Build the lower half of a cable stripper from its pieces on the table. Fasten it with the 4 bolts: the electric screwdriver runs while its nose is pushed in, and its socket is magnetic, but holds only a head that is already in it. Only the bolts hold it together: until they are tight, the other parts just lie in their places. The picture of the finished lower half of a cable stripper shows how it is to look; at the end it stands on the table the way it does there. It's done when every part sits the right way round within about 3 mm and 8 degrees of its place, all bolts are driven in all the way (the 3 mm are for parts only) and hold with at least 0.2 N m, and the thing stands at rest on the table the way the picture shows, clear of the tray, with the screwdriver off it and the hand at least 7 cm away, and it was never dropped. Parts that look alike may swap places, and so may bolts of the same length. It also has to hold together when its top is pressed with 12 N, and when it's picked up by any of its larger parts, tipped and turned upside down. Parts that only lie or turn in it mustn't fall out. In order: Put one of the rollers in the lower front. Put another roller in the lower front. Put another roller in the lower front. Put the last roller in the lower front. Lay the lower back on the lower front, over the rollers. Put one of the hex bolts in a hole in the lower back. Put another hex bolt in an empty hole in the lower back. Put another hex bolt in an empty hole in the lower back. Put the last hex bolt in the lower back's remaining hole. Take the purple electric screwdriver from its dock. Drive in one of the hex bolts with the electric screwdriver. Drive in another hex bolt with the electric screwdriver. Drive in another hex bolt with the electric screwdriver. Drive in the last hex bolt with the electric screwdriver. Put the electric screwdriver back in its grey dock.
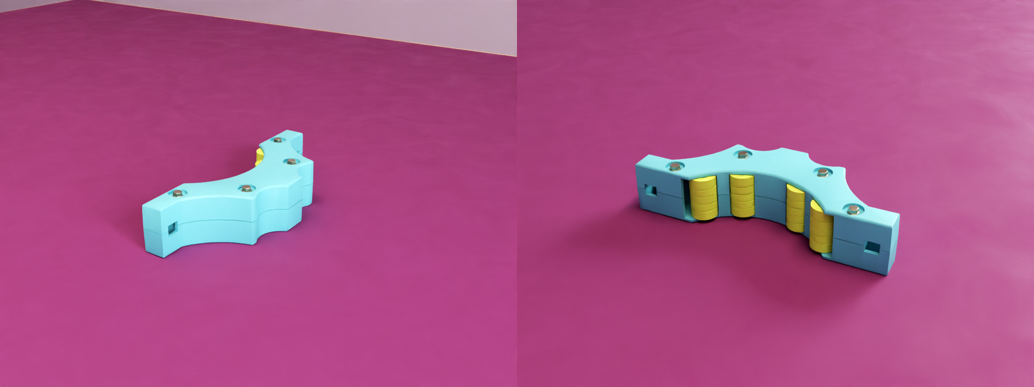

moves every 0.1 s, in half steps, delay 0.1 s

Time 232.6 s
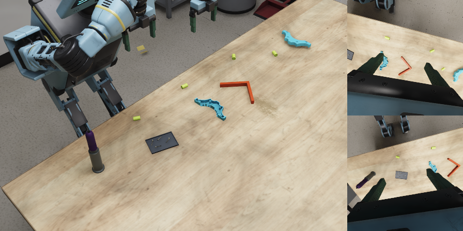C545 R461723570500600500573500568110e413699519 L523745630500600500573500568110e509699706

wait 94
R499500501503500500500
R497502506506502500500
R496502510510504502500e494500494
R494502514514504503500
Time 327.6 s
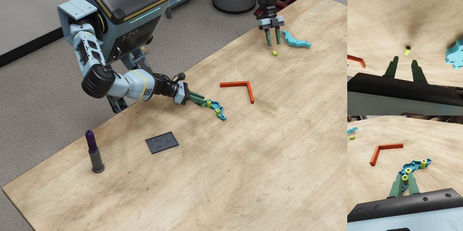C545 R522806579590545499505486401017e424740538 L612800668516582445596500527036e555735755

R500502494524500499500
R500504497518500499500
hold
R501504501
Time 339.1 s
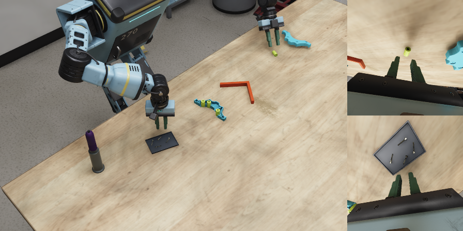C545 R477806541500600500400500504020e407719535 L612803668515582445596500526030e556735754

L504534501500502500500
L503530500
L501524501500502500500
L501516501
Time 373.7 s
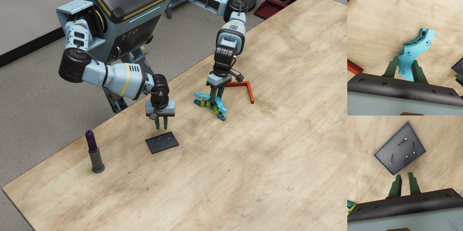C545 R477806541500600500400500504020e407719535 L533804577485598485431479431037e560748660

L501502499
L497504500
L494504500
L494504500
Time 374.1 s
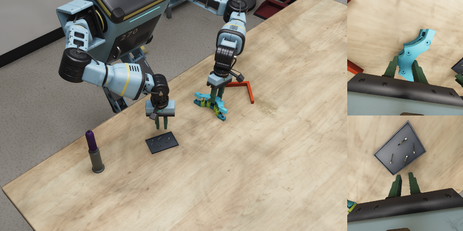C545 R477806541500600500400500504020e407719535 L534804577485598485431479431037e560748660

L496502499503500497500
L496502496506502494500
L499500496509502492500
L500502494509500492500
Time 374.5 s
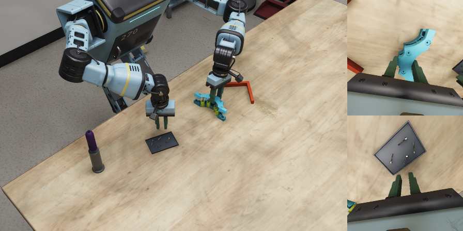C545 R477806541500600500400500504020e407719535 L533804577489599489430484430038e559747657

L500502497509500492500
L500502500509500489500
L499502499510500487500
L499502499511500489500
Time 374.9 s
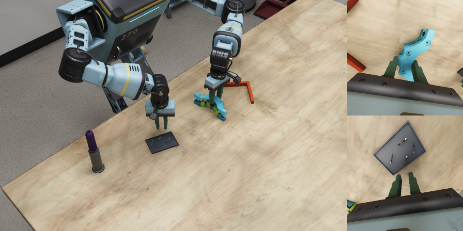C545 R477806541500600500400500504020e407719535 L533804576495600495430492429038e557746654

L499504499507500493500
L500506500
R500500500 L500508500
L500510500
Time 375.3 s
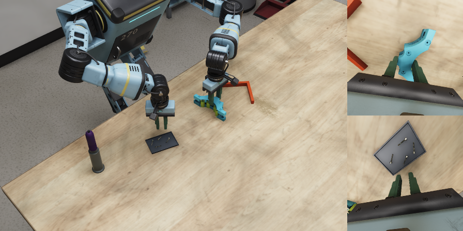C545 R477806541500600500400500504020e407719535 L533805576500600500429500429037e554745650

L500508500
L500508500
L500510500
L500510500
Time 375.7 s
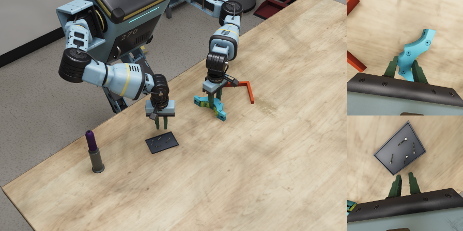C545 R477806541500600500400500504020e407719535 L533807576500600500429500429037e554746650

L500508500
hold
L500508500
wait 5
Le455642508
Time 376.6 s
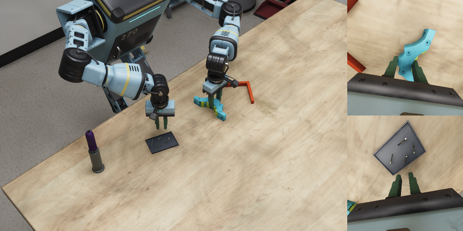C545 R477806541500600500400500504020e407719535 L533808576500600500429500429037e554746650

L500510500500500500514
L507508507500496500513
L507506504501496499500
hold
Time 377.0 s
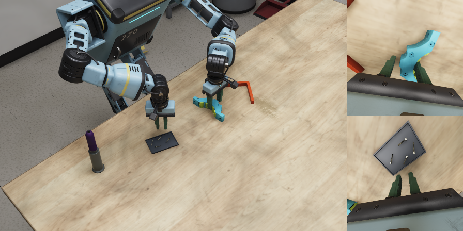C545 R477806541500600500400500504020e407719535 L533809576500600500429500429051e548764651

hold
hold
hold
hold
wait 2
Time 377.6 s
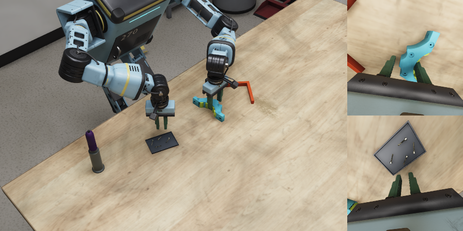C545 R477806541500600500400500504020e407719535 L533809576500600500429500429051e548764651

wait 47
L500498500
L499492501
L499482501
L500476500
L506472506
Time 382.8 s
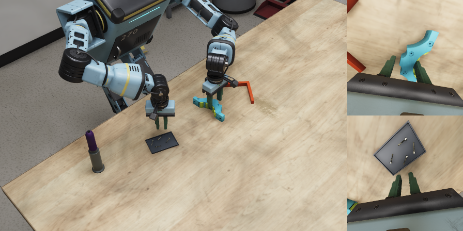C545 R477806541500600500400500504020e407719535 L533806576500600500429500429050e548763651

L511468517
L524466533e538474530
L538468550e556458549
L549472567e559464566
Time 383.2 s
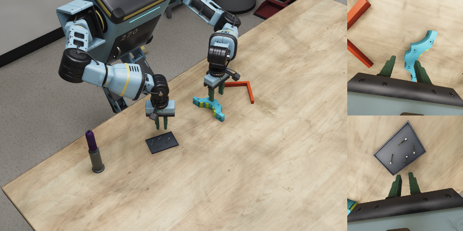C545 R477807541500600500400500504020e407720535 L537799581501600500429500429050e556757657

L553474580
L556478588e550478588
L559480585e547468591
L560480584
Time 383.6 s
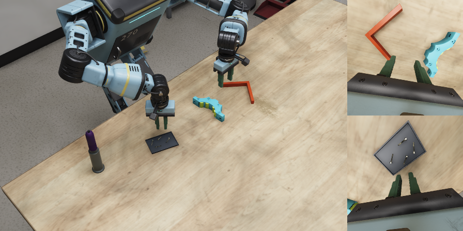C545 R477806541500600500400500504020e407719535 L548793599501600500429500429050e567751675

L559482588
L557484587
L559488583
L559492580
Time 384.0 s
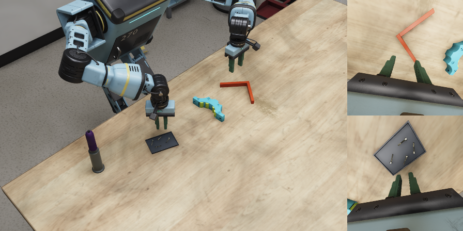C545 R477806541500600500400500504020e407719535 L560790615500600500429500429050e572749690

L559496580e505482585
L557500581
L557502584
L557508587
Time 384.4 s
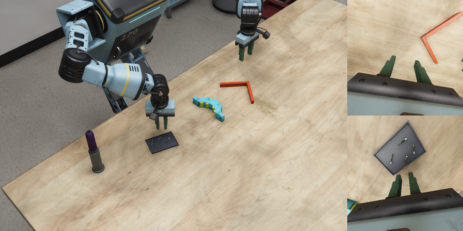C545 R477806541500600500400500504020e407719535 L573789633500600500429500429050e573746709

L560510587
L559508580
L552502570
L539500554
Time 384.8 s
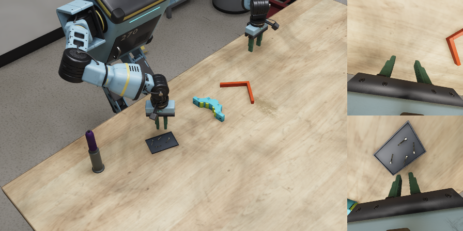C545 R477806541500600500400500504020e407719535 L586791652500600500429500429050e570744727

L525500537500500500500
L514500520
L506500509
hold
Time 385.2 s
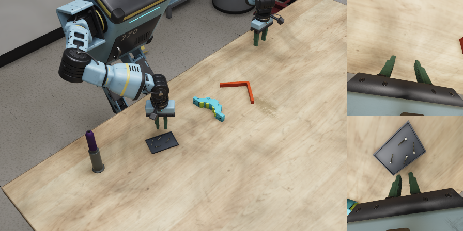C545 R477806541500600500400500504020e407719535 L592791660500600500429500429050e568742734

hold
hold
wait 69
R500500497503504500500
R499498496507508499500
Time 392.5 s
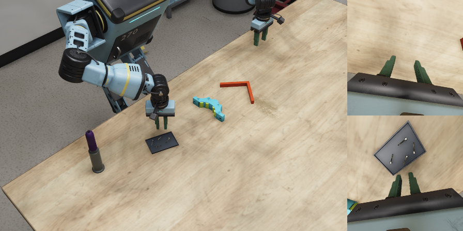C545 R477806541500600501400500505020e407719535 L592791661500600500429500429050e567742734

R496498493511516497500
R496500490516524496500
R496500487523532495500e477512497
R496498484527538493500
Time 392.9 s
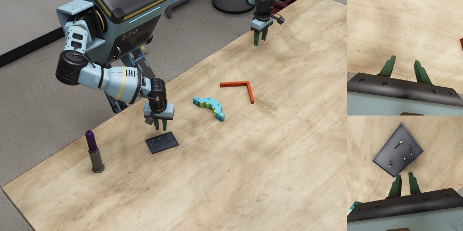C545 R476806539503599510402501519020e404721534 L592791661500600500429500429050e567742734

R495496480527540490500
R490500482528540489500
R494498483526536489500
R497500486520530492500
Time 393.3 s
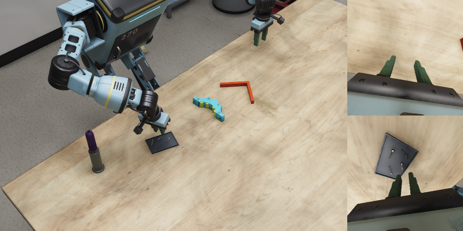C545 R475806535518594529413500550020e394727534 L592791661500600500429500429050e567742734

R500500489513522493500
R500500492509516494500
hold
R500500500501502499500
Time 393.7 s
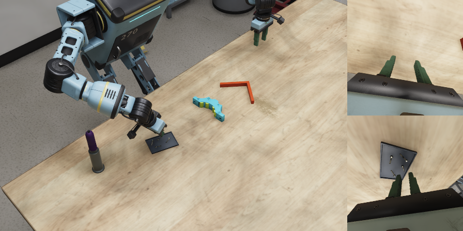C545 R475806533525591533420500560020e391729534 L592791661500600500429500429050e567742734

hold
hold
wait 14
R500500500500500500491
hold
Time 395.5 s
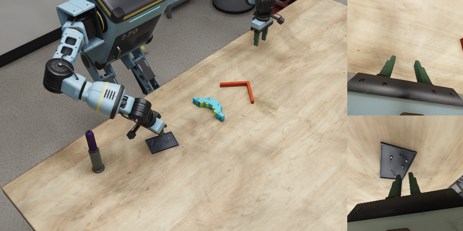C545 R475805533525591534420500560011e391729534 L592791661500600500429500429050e567742734

R499502499
R499504499
R499506496e503496500
R499508496
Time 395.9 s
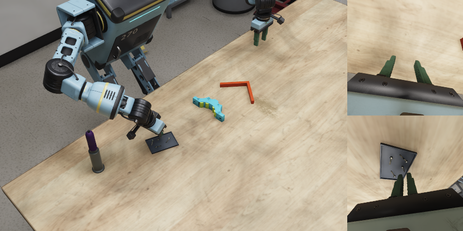C545 R474806533525591534420500560011e391729534 L592791661500600500429500429050e567742734

R499508496
R496510496
R497508494
R497510494500502500500
